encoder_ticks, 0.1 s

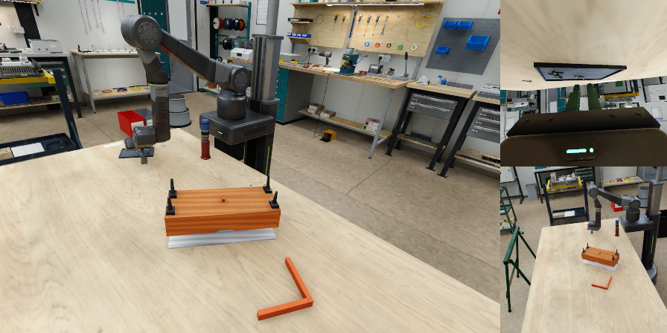R joints 0 74 103 -79 58 -4, 467 -196 40, -13 -83 -55, 99 -16 1, 13. Torso joints 533. Base. Camera 852 920 552, -63 -61 -48, -72 69 7
2045,2887,3218,1151,2703,2006,13,533,0,0,2048

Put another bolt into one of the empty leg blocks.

2057,2864,3224,1182,2668,2015,13,533,0,0,2048
